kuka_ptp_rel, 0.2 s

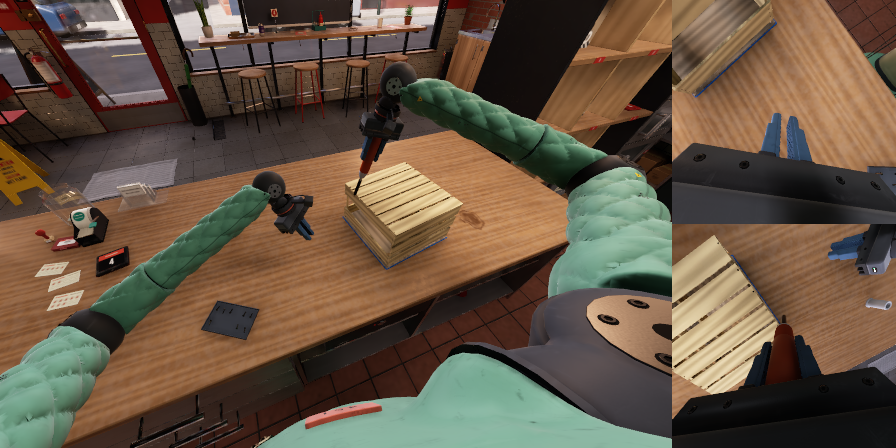R joints 62 64 -53 113 -92 93 -125, 719 -370 1128, 9 22 -97, 18 96 23, 31. L joints 50 19 -63 103 73 -88 115, 652 -138 929, -19 -40 -90, -70 70 -16, 10. Torso joints 762. Base. Head -21 46. Camera 140 -35 1522, 64 -25 -73, -36 -93 0

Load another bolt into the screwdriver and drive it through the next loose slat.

R: PTP_REL {A1 4.05, A2 -4.38, A3 -3.41, A4 -3.50, A5 -3.62, A6 8.01, A7 -2.59}
R: GRIP(20.7)
L: PTP_REL {A1 -0.41, A2 4.25, A3 -2.09, A4 4.36, A5 -1.97, A6 -0.34, A7 -8.14}
L: GRIP(6.7)
